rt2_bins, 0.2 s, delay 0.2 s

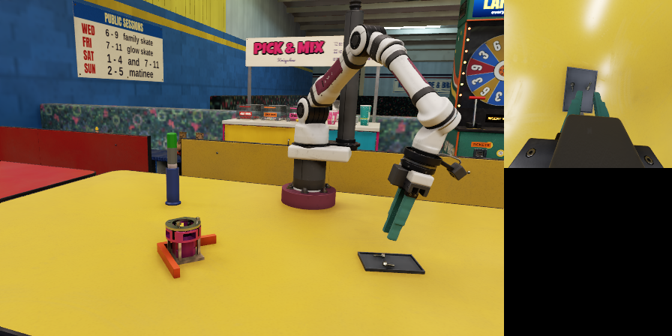R 366 236 68, -4 -25 -97, -95 -28 11, 21. Camera 1145 196 340, -93 -31 -20, -32 95 2

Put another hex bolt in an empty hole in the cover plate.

0 127 126 124 124 119 101 190
